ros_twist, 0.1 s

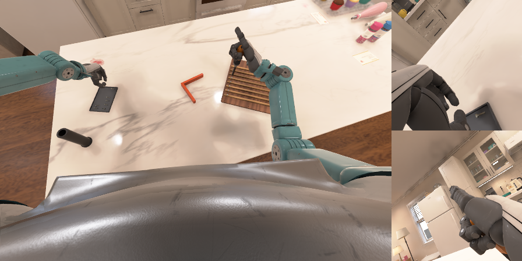R 559 -134 213, -3 100 -8, 91 6 42, 0, tips 67 94 79, 22 37 62, 5 34 56. L 619 407 43, 0 0 -100, -100 -5 0, 3, tips 18 -34 107, 18 -60 108, 6 -44 74. Base. Head -4 68. Camera 135 -4 550, 37 -3 -93, -7 -100 0

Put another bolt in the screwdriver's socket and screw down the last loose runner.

right_twist: {linear: {x: 0.001, y: -0.003, z: 0.009}, angular: {x: 0.00, y: 0.00, z: 0.00}}
right_gripper: {position: 0.000}
right_thumb: {thumb_x: 0.000, thumb_y: 0.000, thumb_z: 0.000}
right_index: {index_x: 0.000, index_y: 0.000, index_z: 0.000}
right_middle: {middle_x: 0.000, middle_y: 0.000, middle_z: 0.000}
left_twist: {linear: {x: 0.000, y: 0.000, z: 0.000}, angular: {x: 0.00, y: 0.00, z: 0.00}}
left_gripper: {position: 0.003}
left_thumb: {thumb_x: 0.000, thumb_y: 0.000, thumb_z: 0.000}
left_index: {index_x: 0.000, index_y: 0.000, index_z: 0.000}
left_middle: {middle_x: 0.000, middle_y: 0.000, middle_z: 0.000}
cmd_vel: {linear: {x: 0.000, y: 0.000}, angular: {z: 0.00}}
head: {pan: 0.00, tilt: 0.00}
